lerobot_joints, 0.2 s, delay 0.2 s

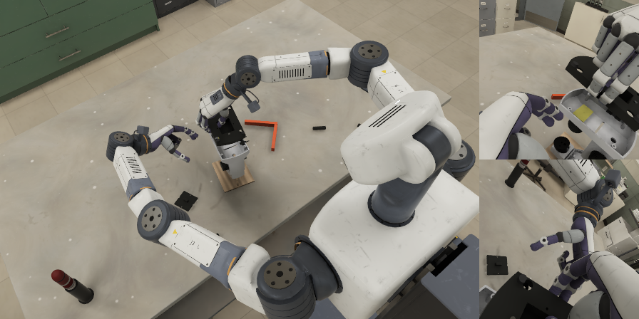R joints 91 23 -93 78 100 -46 -24, 631 27 264, 14 4 -99, 28 96 8, 21, tips 14 30 124, 24 65 125, 6 66 125, -11 43 56, -22 42 51. L joints 71 20 -64 31 125 -83 -27, 650 116 211, -58 -55 -60, -70 72 2, 79, tips 15 0 124, 24 -93 126, 7 -94 125, -10 -40 66, -22 -39 59. Torso joints 720. Base. Camera -69 379 1165, 49 -31 -81, -59 -80 -6
{"right_j1.pos": 90.7, "right_j2.pos": 22.6, "right_j3.pos": -92.9, "right_j4.pos": 78.2, "right_j5.pos": 100.2, "right_j6.pos": -46.2, "right_j7.pos": -24.3, "right_grip.pos": 22, "right_thumb_x.pos": 13.9, "right_thumb_y.pos": 29.6, "right_thumb_z.pos": 124.0, "right_index_x.pos": 23.6, "right_index_y.pos": 65.0, "right_index_z.pos": 125.2, "right_middle_x.pos": 6.2, "right_middle_y.pos": 65.7, "right_middle_z.pos": 124.7, "right_ring_x.pos": -10.5, "right_ring_y.pos": 43.3, "right_ring_z.pos": 55.7, "right_little_x.pos": -21.9, "right_little_y.pos": 41.5, "right_little_z.pos": 51.0, "left_j1.pos": 70.7, "left_j2.pos": 20.5, "left_j3.pos": -64.0, "left_j4.pos": 30.6, "left_j5.pos": 125.5, "left_j6.pos": -83.2, "left_j7.pos": -26.7, "left_grip.pos": 82, "left_thumb_x.pos": 14.7, "left_thumb_y.pos": 0.3, "left_thumb_z.pos": 124.5, "left_index_x.pos": 24.0, "left_index_y.pos": -93.4, "left_index_z.pos": 125.6, "left_middle_x.pos": 6.5, "left_middle_y.pos": -93.8, "left_middle_z.pos": 125.3, "left_ring_x.pos": -9.7, "left_ring_y.pos": -40.5, "left_ring_z.pos": 66.1, "left_little_x.pos": -21.6, "left_little_y.pos": -38.8, "left_little_z.pos": 59.2, "t1.pos": 720.4, "forward.pos": 0.0, "left.pos": 0.0, "turn_left.pos": 0.0}

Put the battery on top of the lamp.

{"right_j1.pos": 88.3, "right_j2.pos": 19.2, "right_j3.pos": -91.6, "right_j4.pos": 72.0, "right_j5.pos": 105.5, "right_j6.pos": -53.8, "right_j7.pos": -28.5, "right_grip.pos": 6, "right_thumb_x.pos": 15.8, "right_thumb_y.pos": 47.7, "right_thumb_z.pos": 118.0, "right_index_x.pos": 21.7, "right_index_y.pos": 53.4, "right_index_z.pos": 121.3, "right_middle_x.pos": 6.3, "right_middle_y.pos": 57.7, "right_middle_z.pos": 122.2, "right_ring_x.pos": -10.8, "right_ring_y.pos": 43.6, "right_ring_z.pos": 55.4, "right_little_x.pos": -21.5, "right_little_y.pos": 41.5, "right_little_z.pos": 51.0, "left_j1.pos": 70.7, "left_j2.pos": 20.4, "left_j3.pos": -64.2, "left_j4.pos": 30.3, "left_j5.pos": 125.7, "left_j6.pos": -83.2, "left_j7.pos": -27.0, "left_grip.pos": 82, "left_thumb_x.pos": 14.8, "left_thumb_y.pos": -0.1, "left_thumb_z.pos": 124.5, "left_index_x.pos": 23.9, "left_index_y.pos": -93.2, "left_index_z.pos": 125.6, "left_middle_x.pos": 6.8, "left_middle_y.pos": -93.4, "left_middle_z.pos": 125.2, "left_ring_x.pos": -9.7, "left_ring_y.pos": -40.5, "left_ring_z.pos": 66.2, "left_little_x.pos": -21.4, "left_little_y.pos": -38.8, "left_little_z.pos": 58.8, "t1.pos": 722.4, "forward.pos": 0.0, "left.pos": 0.0, "turn_left.pos": 0.0}
